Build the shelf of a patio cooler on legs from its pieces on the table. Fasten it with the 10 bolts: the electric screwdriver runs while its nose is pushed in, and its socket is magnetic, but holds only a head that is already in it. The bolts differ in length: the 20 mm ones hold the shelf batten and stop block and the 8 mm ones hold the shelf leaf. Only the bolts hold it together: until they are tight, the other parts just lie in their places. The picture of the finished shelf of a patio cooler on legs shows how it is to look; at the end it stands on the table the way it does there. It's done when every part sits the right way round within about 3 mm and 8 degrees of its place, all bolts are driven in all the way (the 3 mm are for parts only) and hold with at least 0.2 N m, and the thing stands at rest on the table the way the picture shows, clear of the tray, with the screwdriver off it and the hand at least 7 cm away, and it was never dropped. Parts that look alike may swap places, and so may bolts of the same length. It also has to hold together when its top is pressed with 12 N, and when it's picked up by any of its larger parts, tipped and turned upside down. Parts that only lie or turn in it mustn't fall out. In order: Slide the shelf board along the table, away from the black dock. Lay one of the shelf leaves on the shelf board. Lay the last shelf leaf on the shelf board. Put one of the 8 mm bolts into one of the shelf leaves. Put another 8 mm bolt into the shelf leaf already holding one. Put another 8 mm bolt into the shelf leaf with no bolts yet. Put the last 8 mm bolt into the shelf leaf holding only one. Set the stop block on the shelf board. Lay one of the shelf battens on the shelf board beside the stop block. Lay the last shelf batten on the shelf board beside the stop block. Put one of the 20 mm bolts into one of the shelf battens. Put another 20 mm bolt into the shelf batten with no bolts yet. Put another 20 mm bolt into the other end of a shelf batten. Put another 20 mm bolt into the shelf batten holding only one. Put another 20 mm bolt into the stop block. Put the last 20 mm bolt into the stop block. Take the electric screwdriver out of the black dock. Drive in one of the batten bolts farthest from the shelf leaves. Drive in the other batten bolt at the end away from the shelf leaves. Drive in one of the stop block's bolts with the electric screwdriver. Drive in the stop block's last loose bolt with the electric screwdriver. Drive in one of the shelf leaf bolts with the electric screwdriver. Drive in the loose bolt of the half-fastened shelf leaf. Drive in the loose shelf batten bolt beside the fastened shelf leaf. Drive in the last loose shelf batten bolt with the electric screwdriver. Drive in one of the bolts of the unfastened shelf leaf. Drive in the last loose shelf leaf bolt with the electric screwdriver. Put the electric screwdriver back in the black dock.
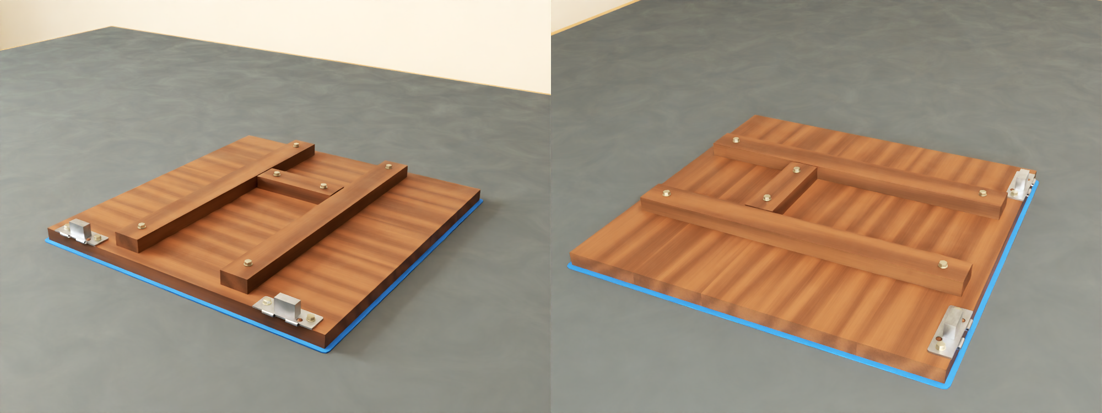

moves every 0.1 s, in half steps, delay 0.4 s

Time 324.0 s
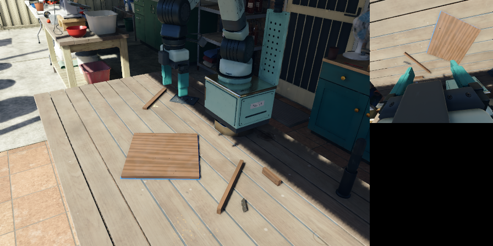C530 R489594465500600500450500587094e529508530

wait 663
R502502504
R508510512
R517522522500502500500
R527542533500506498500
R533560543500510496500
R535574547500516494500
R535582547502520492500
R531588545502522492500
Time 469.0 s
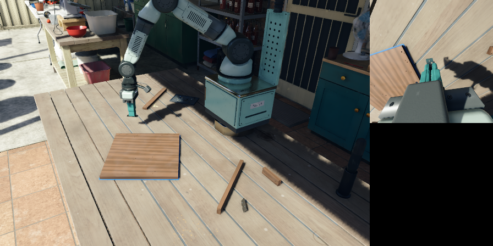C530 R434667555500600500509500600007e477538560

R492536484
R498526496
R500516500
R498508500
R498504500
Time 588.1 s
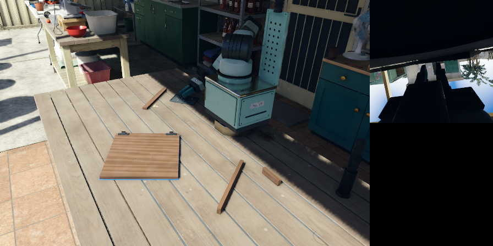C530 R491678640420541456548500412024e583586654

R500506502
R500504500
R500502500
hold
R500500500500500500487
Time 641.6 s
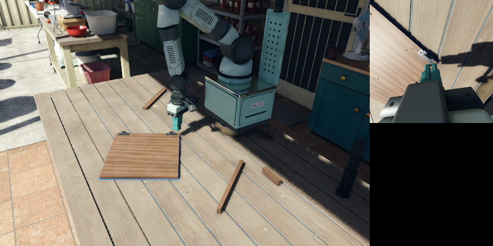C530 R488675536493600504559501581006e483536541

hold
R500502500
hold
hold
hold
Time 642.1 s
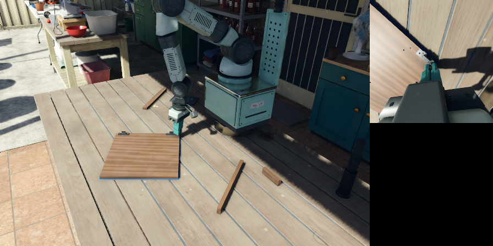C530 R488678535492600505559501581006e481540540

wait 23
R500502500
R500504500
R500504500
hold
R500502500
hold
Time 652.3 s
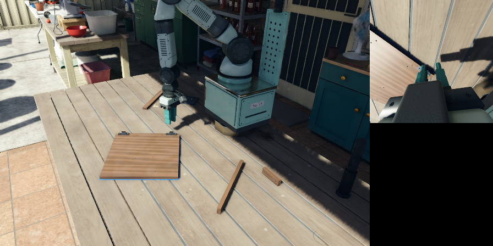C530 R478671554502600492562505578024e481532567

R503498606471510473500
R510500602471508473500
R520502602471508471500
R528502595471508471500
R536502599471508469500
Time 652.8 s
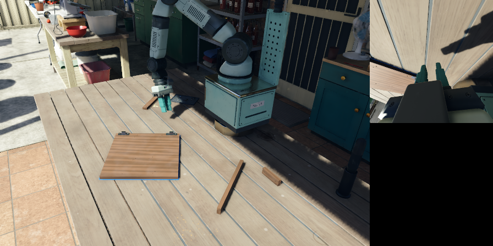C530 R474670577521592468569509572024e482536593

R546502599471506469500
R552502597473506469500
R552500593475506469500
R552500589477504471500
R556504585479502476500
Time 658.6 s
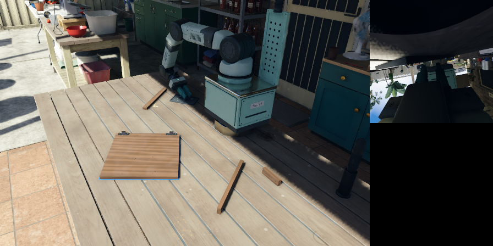C530 R501677634554544428580500560018e492584636

R500506498
R500504500
hold
hold
R500500500500500500490
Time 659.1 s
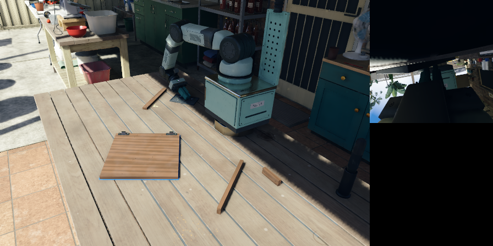C530 R501679634554544428580500560010e492586636

hold
hold
hold
hold
hold
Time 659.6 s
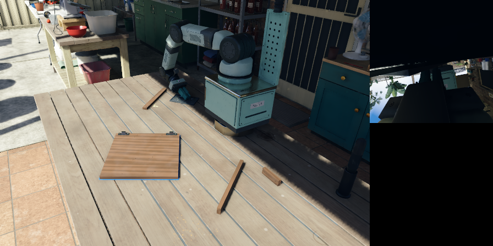C530 R501680634554544428580500560007e492587636

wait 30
R500498500
R500484500
R498468496502500498500
R490452480506502498500
R479448460512504496500
R469458439524510493500
R460472421536516491500
R458482411544522489500
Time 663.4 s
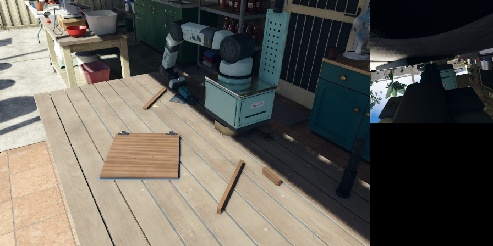C530 R501676633554544428580499560006e491580635

R458488407550526489500
R458492403554532489500
R462494405554534491500
R464496403552538493500
R468498405550538497500
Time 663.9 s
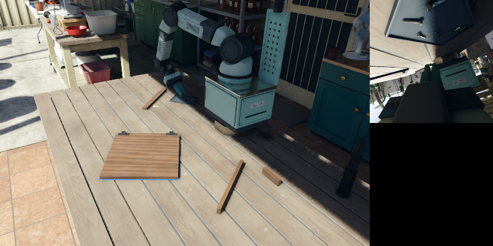C530 R493667617550557435585480548006e484562622

R472498399550540499500
R476496397548542499500
R478498399546546503500
R480502398544546505500
R484504398544548507500
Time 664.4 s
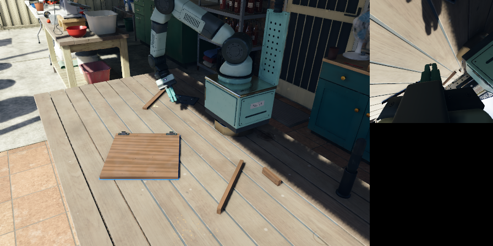C530 R483666592538581455591459505006e478543594

R486502398542550509500
R488504400538548513500
R490510398534544515500
R494518404528536513500
R496526414520528512500
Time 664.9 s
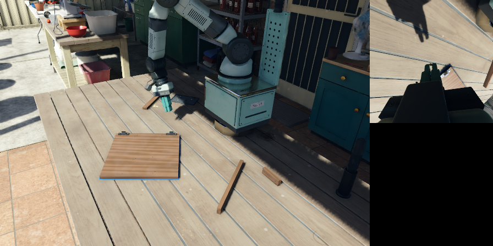C530 R477666565523595480583470453006e481532561

R499534440510518508500
R499538466504508504500
R500532484
R500522494
R500514500500500500500
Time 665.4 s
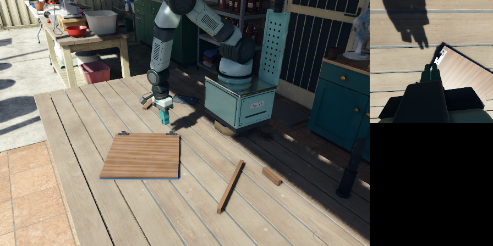C530 R474671539508600503560498420006e493536523

R500510500
R500508500
hold
hold
hold
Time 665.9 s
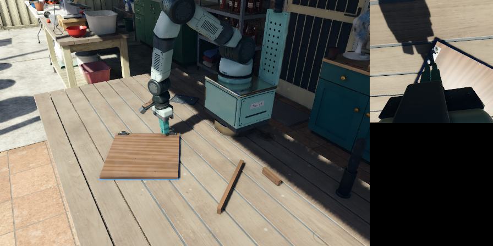C530 R474677536507600504559499419006e490541522

hold
hold
hold
R500502500
hold
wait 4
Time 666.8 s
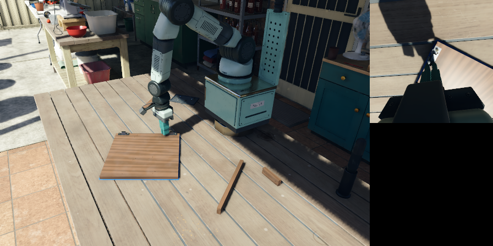C530 R474678536507600504559499419006e489541522

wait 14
R500502500
R502504500
hold
hold
R500502500
hold
R500502498
hold
R500502498
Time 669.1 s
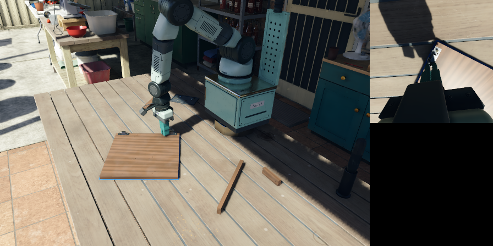C530 R475679536507600504559499419006e488542523

R500502500
hold
hold
hold
hold
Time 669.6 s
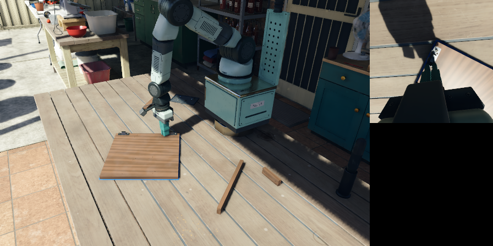C530 R475680535507600504559499419006e488542522

hold
hold
hold
R500500500500500500515
R500500500500500500505
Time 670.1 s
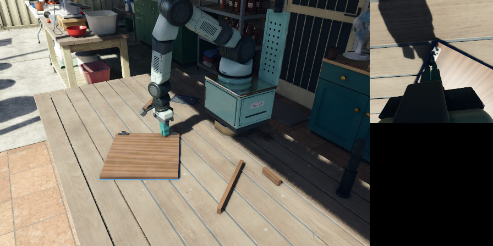C530 R475680535507600504559499419006e488542523

hold
hold
hold
hold
hold
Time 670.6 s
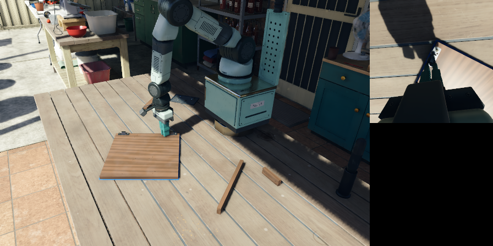C530 R475680535507600504559499419021e488542523

hold
hold
hold
hold
hold
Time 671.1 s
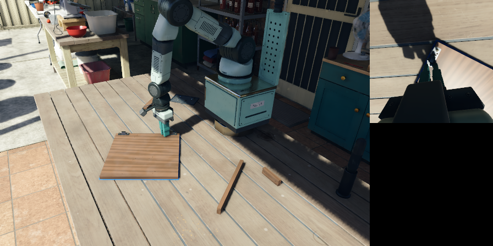C530 R475680535507600504559499419011e488542523

hold
hold
hold
hold
hold
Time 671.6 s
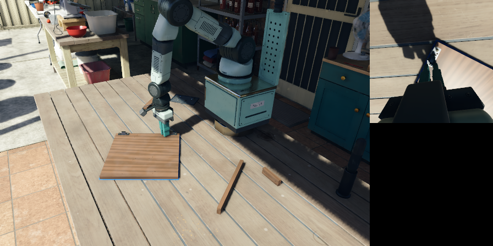C530 R475680535507600504559499419011e488542523

hold
hold
hold
hold
hold
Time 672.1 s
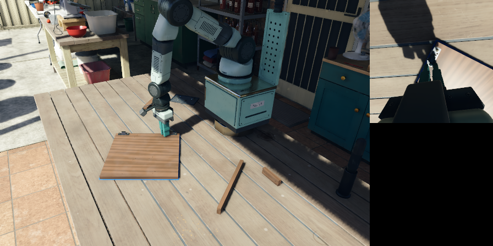C530 R475680535507600504559499419011e488542523

hold
hold
hold
hold
hold
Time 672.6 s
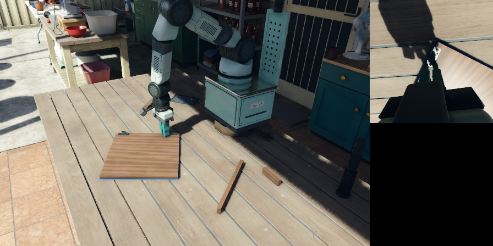C530 R475680535507600504559499419011e488542523

hold
hold
hold
hold
hold
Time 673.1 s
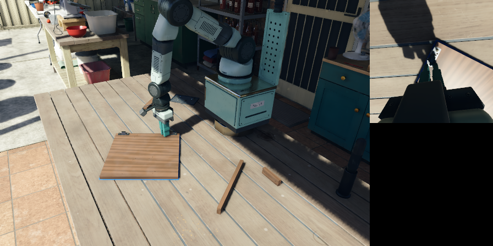C530 R475680535507600504559499419011e488542523

hold
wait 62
R500496500
R500482500
R504468496500500500529
R512454484500496500500
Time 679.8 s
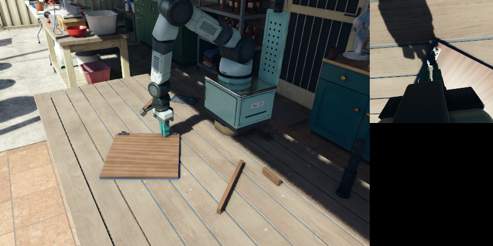C530 R475680535507600504559499419011e488542523

R523450467498492500500
R539456447498482500500
R550468431498474500500
R560476421498464500500
R562484418496458500500
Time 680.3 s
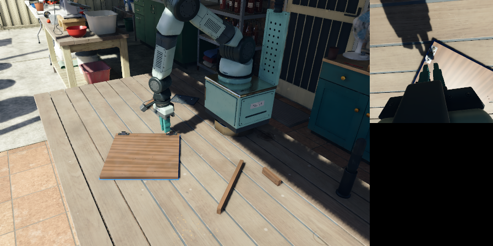C530 R477671532507600504561499421028e497535519

R568488416496452500500
R572488418496452500500
R574492420496454500500
R574494422496452500500
R580496422496452500500
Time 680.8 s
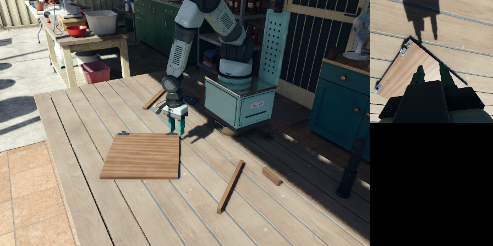C530 R492665512505600503584497445040e514528510

R582494426496452502500
R584496430498452502500
R584496432498452502500
R584500436498454500500
R587502438496454500500
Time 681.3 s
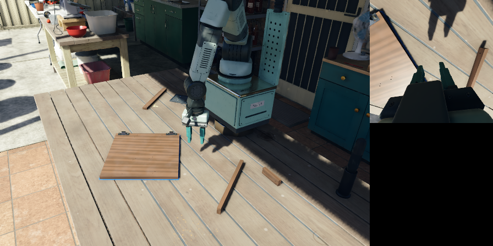C530 R512663492503600502599497486040e533527503

R591504440496454502500
R589506444498458502500
R589514446498466502500
R579524454500474500500
R555534469500484500500
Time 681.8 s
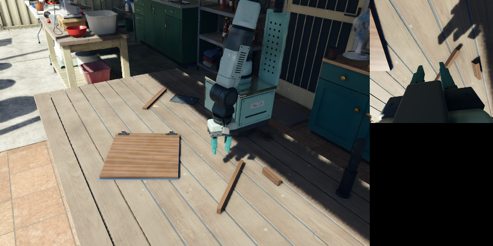C530 R535663475501600501596499528040e553528498

R530540481
R514532492498498500500
R504520496
R500510500
hold
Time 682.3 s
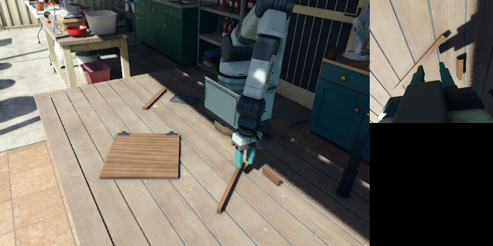C530 R551669465500600501588500547040e566534495

hold
hold
hold
hold
hold
hold
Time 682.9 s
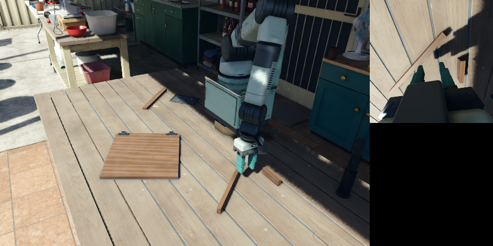C530 R552673464500600500588500547040e566538492

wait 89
R502500500
R518500500
R536500497
R556502497
R566502496
R574504498
R572506498e548508511
R556514499
R536522499
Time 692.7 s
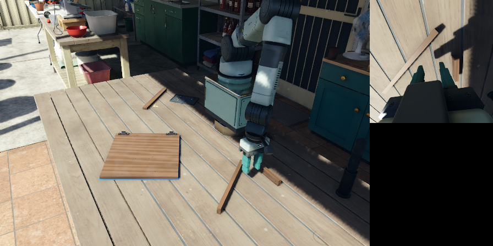C530 R559673463500600500588500547040e571539493

R518526498
R502524498
R494514496
R492504496
R490496494
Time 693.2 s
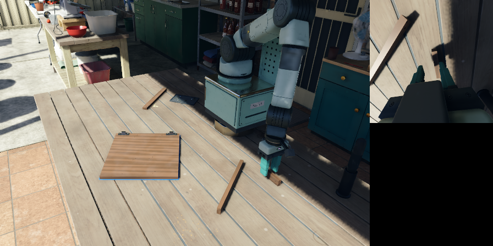C530 R575676463500600500588500547040e582542494

R488492492
R488492492
R488494492
R492496496
R496498498
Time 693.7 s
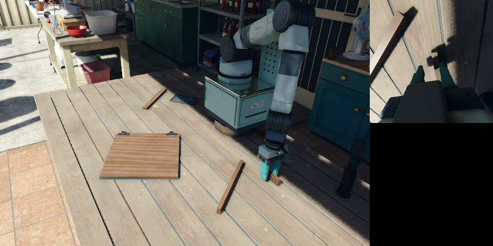C530 R574679462500600500588500547040e581544492

hold
hold
hold
hold
hold
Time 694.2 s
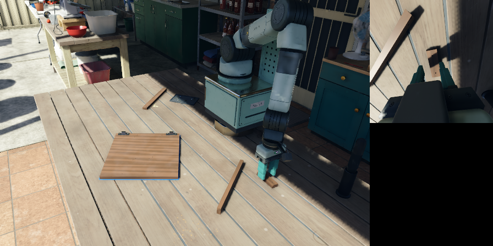C530 R571677460500600500588500547040e580544492

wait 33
R504506502
R510514506
R512522506
R506526502
R502524500
R500514502
R500506500
R500502500
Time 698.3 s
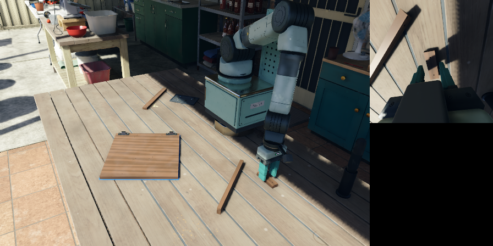C530 R573680461500600500588500547040e581546491

hold
R500500500500500500460
hold
hold
hold
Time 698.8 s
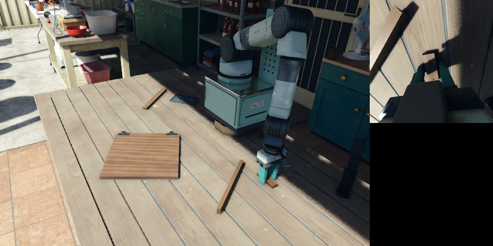C530 R573683461500600500588500547040e580548490

hold
hold
hold
hold
hold
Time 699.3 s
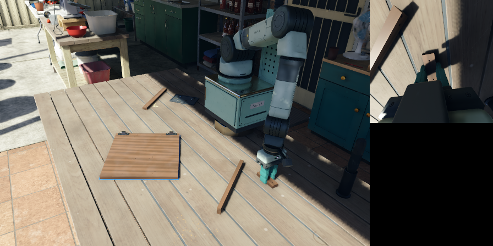C530 R573683461500600500588500547025e580548489

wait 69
R500488500
R500472502
R488458504500498500500
R470450507500496500500
R442450511500492500500
R416462520502486500500
R399474524502480500500
R391482527500474500500
R391488527500470500500
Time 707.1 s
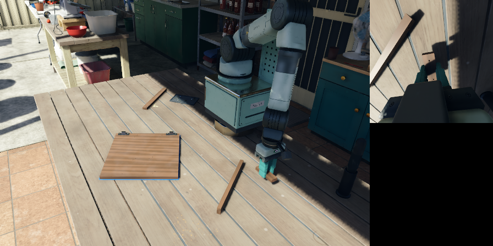C530 R570676462500600499587500549025e579542493

R395492527500468500500
R393494527500468500500
R395496525500468500500
R397498526502468500500
R393498527500468502500
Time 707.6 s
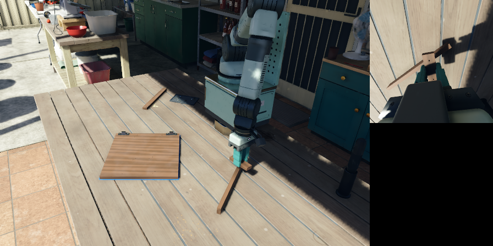C530 R545669468500600500576500565025e557533494

R393496525500468502500
R391494525500468500500
R389496525500468500500
R391498523500468500500
R393500523500468500500
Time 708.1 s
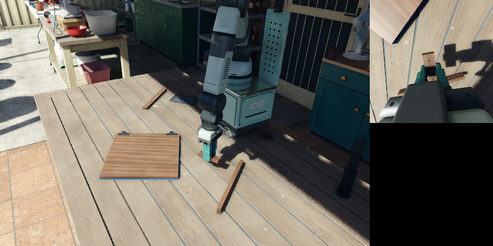C530 R517668476500600500554500584025e532532498

R391500525500468500500
R391502527500470500500
R391506527500472502500
R391514527500476502500
R395524525500480500500
